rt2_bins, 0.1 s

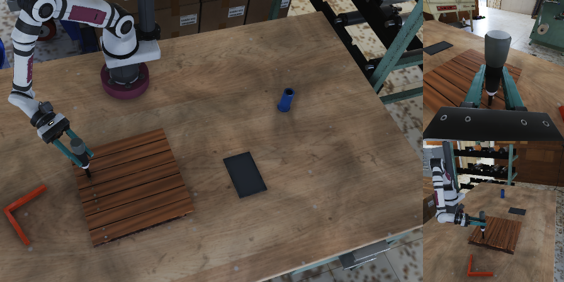R 375 -189 165, 81 51 -30, 53 -85 -1, 30. Camera 1003 -117 1210, -47 24 -85, 32 94 8

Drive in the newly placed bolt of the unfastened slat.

0 128 128 128 128 128 128 255
